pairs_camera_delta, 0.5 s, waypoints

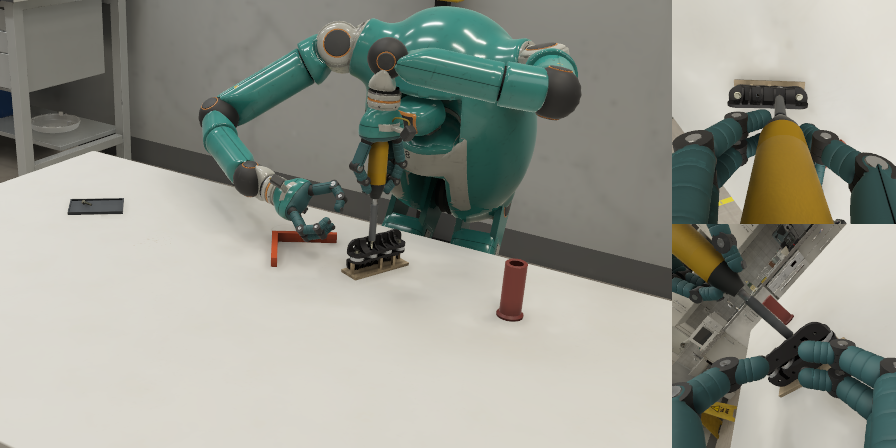R 2 -12 1820, 76 34 -55, -54 81 -24, 21, tips 0 -20 130, 12 19 131, -12 18 130. L 73 -72 1737, -8 93 35, -81 15 -57, 22, tips 0 20 145, 12 -19 146, -12 -20 146. Base. Camera 772, 5 -92 -38

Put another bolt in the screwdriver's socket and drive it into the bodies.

R: position x=+0 y=+0 z=+0 grip=+1 thumb thumb_x=+0 thumb_y=+0 thumb_z=+0 index index_x=+0 index_y=+0 index_z=+0 middle middle_x=+0 middle_y=+0 middle_z=+0 | L: position x=-1 y=+6 z=+3 grip=-15 thumb thumb_x=+0 thumb_y=-18 thumb_z=-8 index index_x=+0 index_y=+13 index_z=-5 middle middle_x=+0 middle_y=+15 middle_z=-5
